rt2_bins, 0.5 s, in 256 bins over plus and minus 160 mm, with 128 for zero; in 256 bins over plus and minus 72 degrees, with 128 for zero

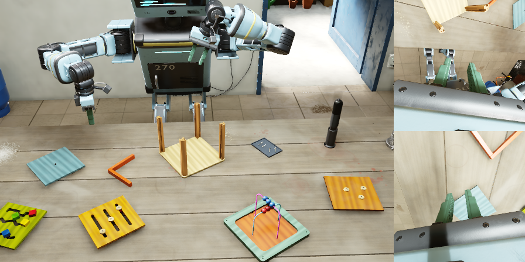R 521 -326 187, 0 0 -100, 96 26 0, 24. L 385 93 369, -3 -36 -93, -3 -93 37, 34. Base. Camera 1861 81 1049, -82 1 -57, 2 100 -2

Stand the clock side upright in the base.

0 154 61 94 128 128 68 200 147 107 132 110 128 127 177 128 128 128
